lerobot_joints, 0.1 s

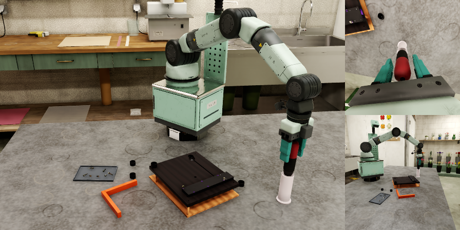R joints -72 58 -1 64 2 58 -1, 201 559 177, -1 -1 -100, -95 32 0, 54. Camera 1141 840 712, -71 -58 -40, -63 78 0
{"j1.pos": -71.9, "j2.pos": 58.2, "j3.pos": -1.5, "j4.pos": 64.1, "j5.pos": 1.6, "j6.pos": 58.1, "j7.pos": -0.8, "grip.pos": 57}

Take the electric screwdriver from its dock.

{"j1.pos": -71.9, "j2.pos": 59.3, "j3.pos": -1.4, "j4.pos": 64.0, "j5.pos": 1.5, "j6.pos": 56.8, "j7.pos": -0.8, "grip.pos": 57}
